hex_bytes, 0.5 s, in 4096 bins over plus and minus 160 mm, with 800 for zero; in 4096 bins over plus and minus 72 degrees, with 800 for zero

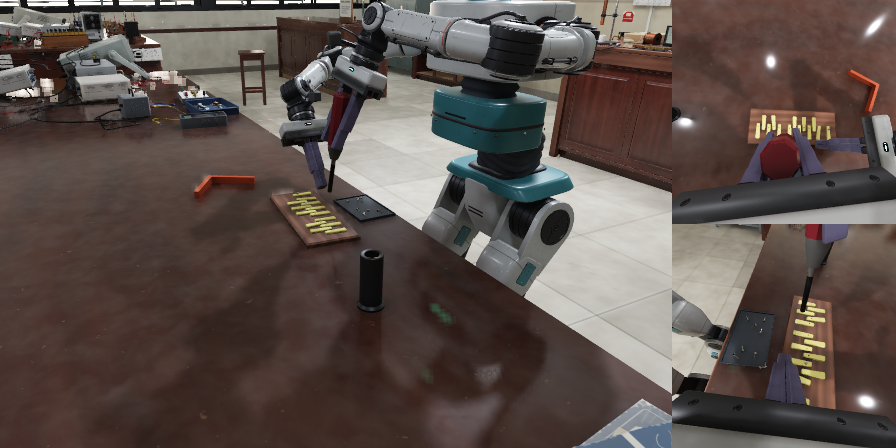R -38 431 1226, 27 78 -57, -91 1 -42, 0. L -7 288 1099, -38 92 -4, -50 -17 85, 33. Base. Camera 489, 0 40 91, 100 0 0

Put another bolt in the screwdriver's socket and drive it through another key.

9DD58D96A7664C5957E1F7EA31B60B7188077B3FFE800800800
